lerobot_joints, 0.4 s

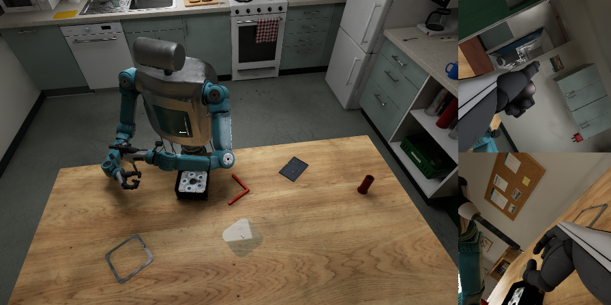R joints 26 13 -20 83 111 -55 4, 488 -4 901, -35 93 11, 94 35 2, 5, tips 18 32 106, 18 62 108, 6 43 74. L joints 47 20 -38 106 110 -36 51, 458 -57 1125, -47 -82 33, -86 51 7, 0, tips 66 -95 79, 21 -31 69, 5 -32 60. Torso joints 252. Base. Camera 1037 653 1902, -62 -24 -75, -33 94 -3
{"right_j1.pos": 25.9, "right_j2.pos": 12.9, "right_j3.pos": -20.2, "right_j4.pos": 83.0, "right_j5.pos": 111.4, "right_j6.pos": -55.3, "right_j7.pos": 3.8, "right_grip.pos": 5, "right_thumb_x.pos": 17.5, "right_thumb_y.pos": 32.2, "right_thumb_z.pos": 106.4, "right_index_x.pos": 18.3, "right_index_y.pos": 61.9, "right_index_z.pos": 107.8, "right_middle_x.pos": 6.0, "right_middle_y.pos": 43.1, "right_middle_z.pos": 73.8, "left_j1.pos": 47.1, "left_j2.pos": 19.9, "left_j3.pos": -37.5, "left_j4.pos": 105.9, "left_j5.pos": 109.7, "left_j6.pos": -35.7, "left_j7.pos": 50.6, "left_grip.pos": 0, "left_thumb_x.pos": 65.8, "left_thumb_y.pos": -95.2, "left_thumb_z.pos": 79.0, "left_index_x.pos": 21.1, "left_index_y.pos": -30.9, "left_index_z.pos": 69.3, "left_middle_x.pos": 4.6, "left_middle_y.pos": -31.6, "left_middle_z.pos": 59.7, "t1.pos": 251.8, "forward.pos": 0.0, "left.pos": 0.0, "turn_left.pos": 0.0}

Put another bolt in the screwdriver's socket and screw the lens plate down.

{"right_j1.pos": 26.0, "right_j2.pos": 17.5, "right_j3.pos": -20.5, "right_j4.pos": 85.9, "right_j5.pos": 107.8, "right_j6.pos": -54.9, "right_j7.pos": 5.1, "right_grip.pos": 5, "right_thumb_x.pos": 17.5, "right_thumb_y.pos": 32.2, "right_thumb_z.pos": 106.3, "right_index_x.pos": 18.0, "right_index_y.pos": 62.4, "right_index_z.pos": 107.7, "right_middle_x.pos": 5.9, "right_middle_y.pos": 43.3, "right_middle_z.pos": 73.4, "left_j1.pos": 50.5, "left_j2.pos": 20.7, "left_j3.pos": -38.3, "left_j4.pos": 107.0, "left_j5.pos": 107.9, "left_j6.pos": -34.5, "left_j7.pos": 55.7, "left_grip.pos": 0, "left_thumb_x.pos": 64.4, "left_thumb_y.pos": -95.7, "left_thumb_z.pos": 79.5, "left_index_x.pos": 21.6, "left_index_y.pos": -32.0, "left_index_z.pos": 65.3, "left_middle_x.pos": 5.2, "left_middle_y.pos": -33.9, "left_middle_z.pos": 58.1, "t1.pos": 251.9, "forward.pos": -0.2, "left.pos": 0.1, "turn_left.pos": 0.0}
